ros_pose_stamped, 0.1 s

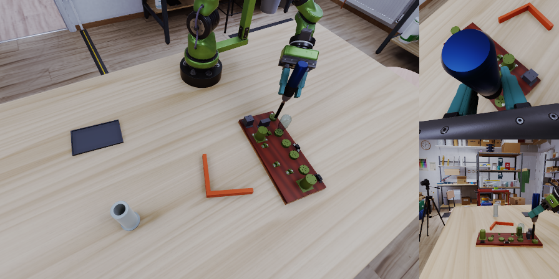R 354 94 158, 55 -52 -65, -69 -72 0, 36. Camera 622 -380 588, -45 34 -83, 52 85 7
pose: {position: {x: 0.3536, y: 0.0939, z: 0.1576}, orientation: {x: 0.844, y: -0.339, z: 0.386, w: 0.153}}
gripper: {position: 0.0364}

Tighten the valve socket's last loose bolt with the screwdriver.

pose: {position: {x: 0.3536, y: 0.0938, z: 0.1553}, orientation: {x: 0.845, y: -0.340, z: 0.385, w: 0.151}}
gripper: {position: 0.0009}
